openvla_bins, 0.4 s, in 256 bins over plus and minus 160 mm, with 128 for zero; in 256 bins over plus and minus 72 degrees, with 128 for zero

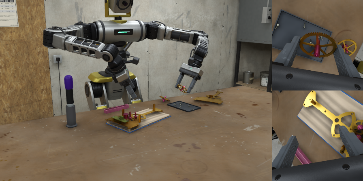R -16 1 1264, 45 75 48, 11 49 -86, 78. L 240 -12 1448, -44 90 -3, -72 -33 61, 64. Base. Camera 450, -1 -97 -25

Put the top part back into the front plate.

140 102 160 151 140 91 181 73 108 109 113 115 166 125 128 128 128
